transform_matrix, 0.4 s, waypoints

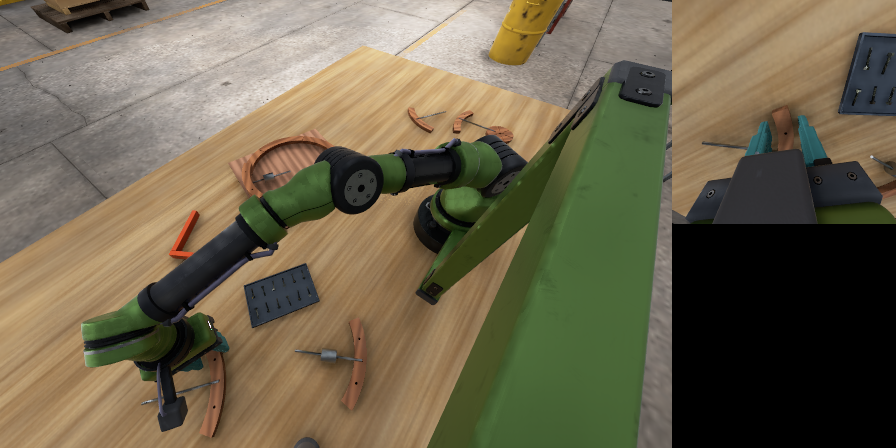R 239 551 26, 0 0 -100, -30 -95 0, 40. Camera 23 444 534, 34 -44 -83, -79 -61 0
matrix: 0.954 -0.299 0.002 0.239 -0.299 -0.954 -0.001 0.551 0.002 0.001 -1.000 0.026; gripper: 0.040

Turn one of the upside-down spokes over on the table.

matrix: 0.954 -0.299 0.002 0.239 -0.299 -0.954 0.000 0.551 0.002 0.000 -1.000 0.018; gripper: 0.039
